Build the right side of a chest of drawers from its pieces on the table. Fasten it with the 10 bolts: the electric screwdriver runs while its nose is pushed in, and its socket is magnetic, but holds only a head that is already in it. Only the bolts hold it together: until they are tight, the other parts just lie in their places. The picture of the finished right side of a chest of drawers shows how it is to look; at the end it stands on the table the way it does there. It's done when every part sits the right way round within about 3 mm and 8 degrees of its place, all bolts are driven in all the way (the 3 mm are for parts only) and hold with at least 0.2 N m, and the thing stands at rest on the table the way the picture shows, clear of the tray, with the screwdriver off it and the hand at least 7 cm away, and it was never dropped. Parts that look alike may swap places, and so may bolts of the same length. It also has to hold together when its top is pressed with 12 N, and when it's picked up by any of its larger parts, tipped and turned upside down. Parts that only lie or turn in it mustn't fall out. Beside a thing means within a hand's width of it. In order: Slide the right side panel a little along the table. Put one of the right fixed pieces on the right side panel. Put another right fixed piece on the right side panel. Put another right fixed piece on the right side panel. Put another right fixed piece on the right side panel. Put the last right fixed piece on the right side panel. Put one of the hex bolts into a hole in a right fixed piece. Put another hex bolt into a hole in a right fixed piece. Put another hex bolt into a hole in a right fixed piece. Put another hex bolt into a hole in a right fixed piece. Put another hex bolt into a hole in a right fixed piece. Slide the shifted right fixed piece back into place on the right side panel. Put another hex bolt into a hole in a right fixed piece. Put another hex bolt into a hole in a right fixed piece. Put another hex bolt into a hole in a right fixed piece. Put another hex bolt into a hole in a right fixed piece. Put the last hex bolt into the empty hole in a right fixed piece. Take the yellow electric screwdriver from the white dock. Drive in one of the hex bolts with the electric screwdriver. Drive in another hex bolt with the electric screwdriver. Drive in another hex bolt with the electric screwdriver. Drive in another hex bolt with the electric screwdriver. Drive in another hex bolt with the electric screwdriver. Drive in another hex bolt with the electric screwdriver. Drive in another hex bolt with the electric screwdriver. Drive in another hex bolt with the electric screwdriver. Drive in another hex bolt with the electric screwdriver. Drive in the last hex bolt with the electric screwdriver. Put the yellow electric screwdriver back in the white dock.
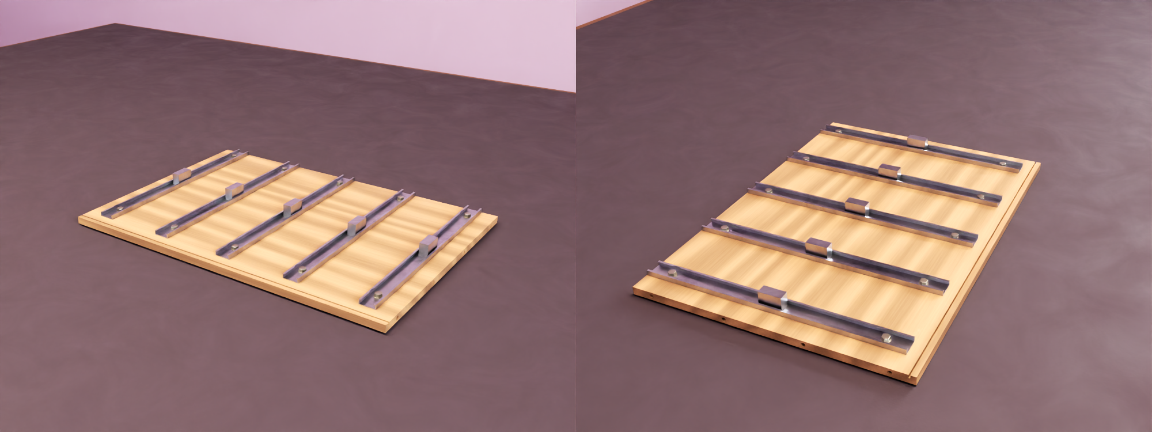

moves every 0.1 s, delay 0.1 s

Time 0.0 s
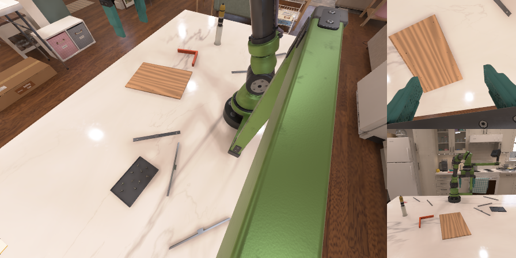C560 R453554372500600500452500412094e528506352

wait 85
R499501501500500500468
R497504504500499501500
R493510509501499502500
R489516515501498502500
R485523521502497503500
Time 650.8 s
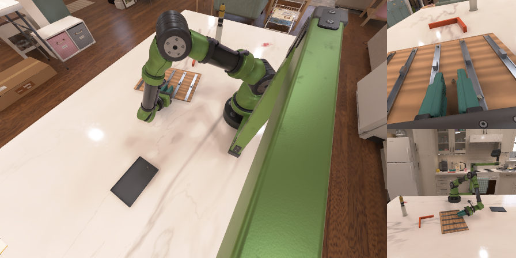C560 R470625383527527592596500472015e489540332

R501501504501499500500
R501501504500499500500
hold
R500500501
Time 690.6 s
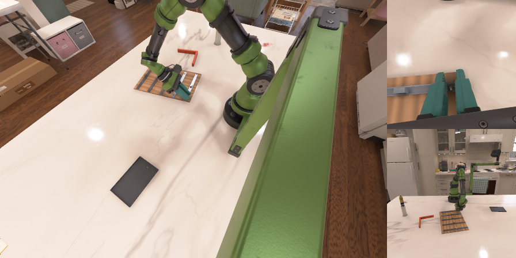C560 R494627369565574485478500403017e501524357

R500500500500500500497
hold
R500500500500500500497
hold
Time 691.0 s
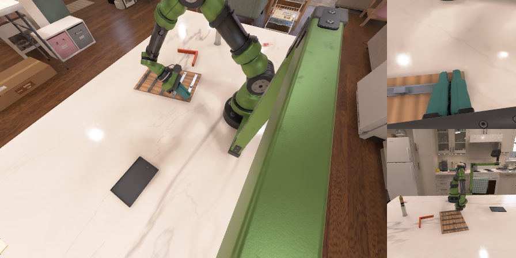C560 R494627369565574485478500403007e501524357

R501501500
hold
hold
R501501500500500500505
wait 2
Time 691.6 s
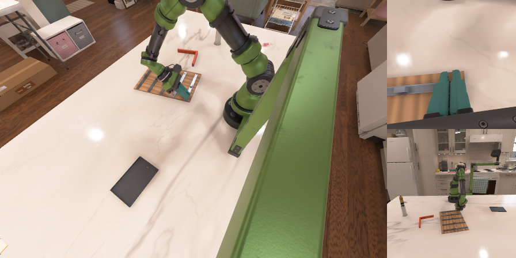C560 R494627369565574485478500403006e501524357

hold
hold
hold
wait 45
R501499500
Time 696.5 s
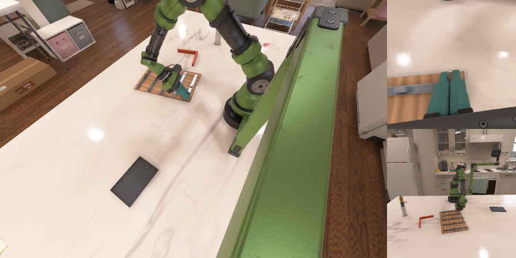C560 R494627369565574485478500403006e501524357

R501496500
R500490499
R499487499
R499488500
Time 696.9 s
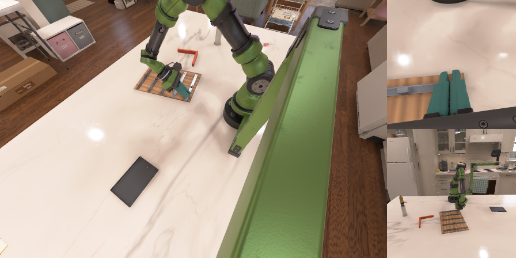C560 R494624368565574485478500403006e502523356

R499491500
hold
hold
hold
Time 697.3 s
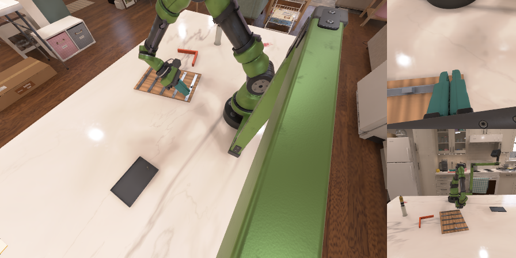C560 R494621368565574485478500403006e504521356

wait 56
R500500501500500501500
R499498501501499502500
R499497502501496504500
R497497504501490507500
R496498506501484510500
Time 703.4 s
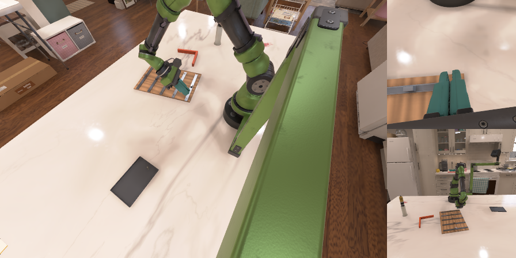C560 R493620369563577488482500402006e507519355

R493498508501478514500
R491499510500473516500
R489500512498469516500
R486501513497466513500
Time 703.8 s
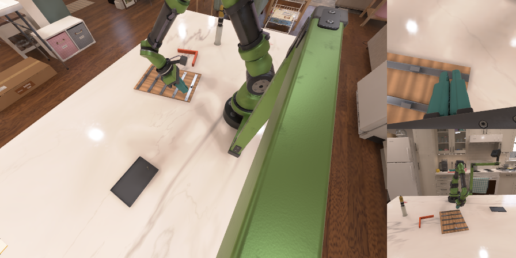C560 R491620372549587505511500401006e514513352

R484501514496463510500
R482501514497461506500
R482501513499460501500
R481501512503461498500
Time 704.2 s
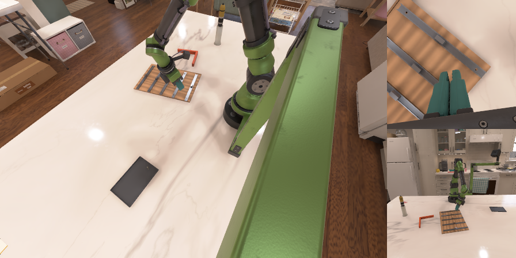C560 R483620379526594523566500425006e520510352

R481502512507462496500
R483503511511464495500
R484504510514467495500
R485503509516471497500e490505480
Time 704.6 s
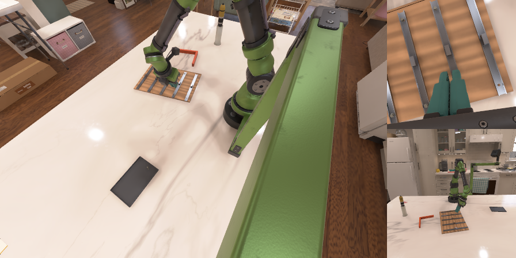C560 R477621383515590542594500465006e518511350

R487504507515476498500
R490506505513481499500
R494508504509487500500
R497509502506492501500
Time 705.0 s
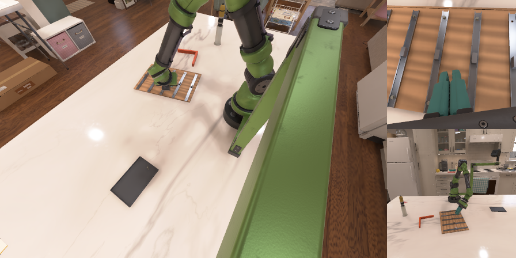C560 R471623386499578563600500501006e513513342

R499508501
R499506500
R500504500
hold
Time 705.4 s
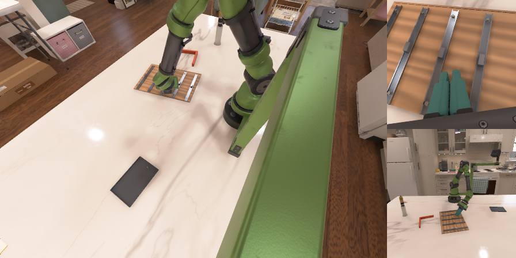C560 R470626387494574567600500508006e510516340

hold
R500500501
hold
hold
hold
R500500500500500500514
R500500500500500500506
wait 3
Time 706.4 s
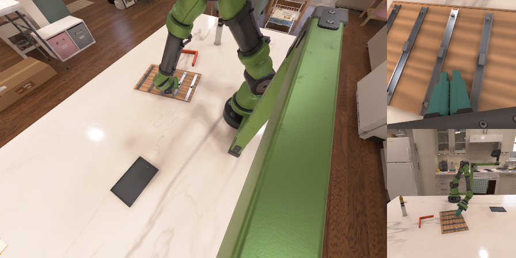C560 R470627387494575566600500508006e510516340

hold
hold
hold
hold
R500498499
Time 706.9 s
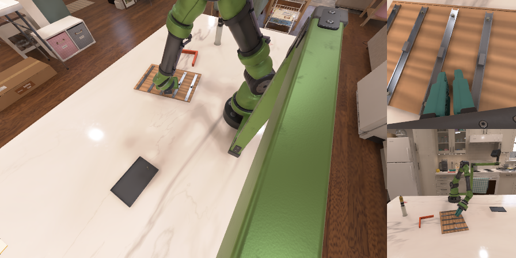C560 R470627387494575566600500508012e510516340

R500496498
R500494496
R501493495500500500514
R501494496
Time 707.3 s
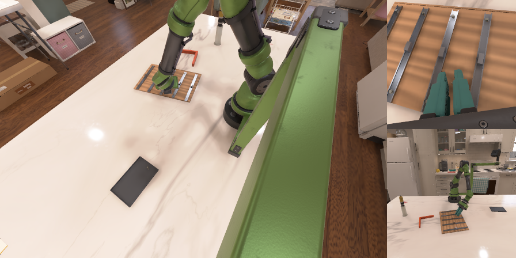C560 R470625386494575566600500508012e511515340

R500497498
R500499499
hold
hold
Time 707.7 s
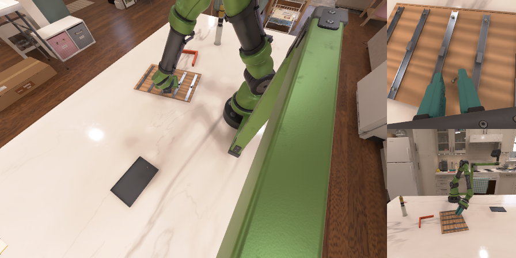C560 R470623385494574566600500508026e512514340

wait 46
R500500500499503500500
R501500501498508500500
R501500502497515500500
R502500501496521500500
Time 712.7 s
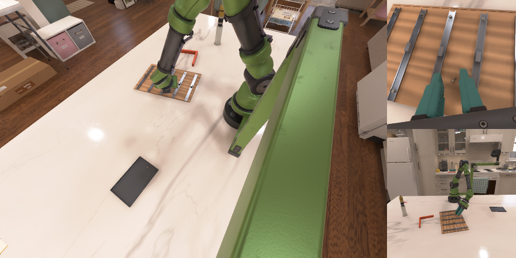C560 R471623385498575566600501503026e512514340

R503500502494526501500
R503500502493529502500
R502501502493531502500
R502501502494530503500
